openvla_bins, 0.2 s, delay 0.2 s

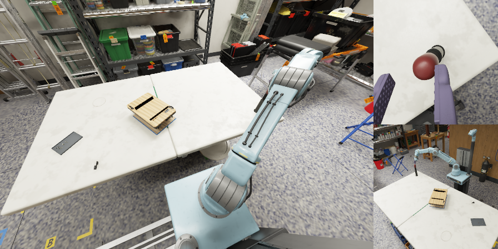R 577 -269 774, 6 19 98, 99 9 -8, 46. Base. Camera 709, 0 -62 -78

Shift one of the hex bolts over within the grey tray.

97 135 127 123 120 97 0 128 128 128
